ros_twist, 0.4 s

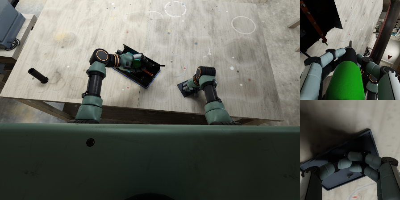R 502 -237 4, 12 8 -99, -3 100 7, 0, tips 0 -6 128, 12 4 129, -12 3 130. L 562 37 186, 31 -78 -55, 31 -47 83, 20, tips 0 19 144, 12 -17 146, -12 -20 146. Base. Camera 110 1 830, 36 0 -93, 1 -100 0

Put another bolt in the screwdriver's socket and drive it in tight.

right_twist: {linear: {x: -0.002, y: 0.001, z: 0.081}, angular: {x: 0.00, y: 0.00, z: 0.00}}
right_gripper: {position: 0.000}
right_thumb: {thumb_x: 0.000, thumb_y: 0.000, thumb_z: 0.000}
right_index: {index_x: 0.000, index_y: 0.000, index_z: 0.000}
right_middle: {middle_x: 0.000, middle_y: 0.000, middle_z: 0.000}
left_twist: {linear: {x: 0.000, y: 0.000, z: 0.000}, angular: {x: 0.00, y: 0.00, z: 0.00}}
left_gripper: {position: 0.005}
left_thumb: {thumb_x: 0.000, thumb_y: 0.000, thumb_z: 0.000}
left_index: {index_x: 0.000, index_y: 0.000, index_z: 0.000}
left_middle: {middle_x: 0.000, middle_y: 0.001, middle_z: -0.003}
cmd_vel: {linear: {x: 0.000, y: 0.000}, angular: {z: 0.000}}
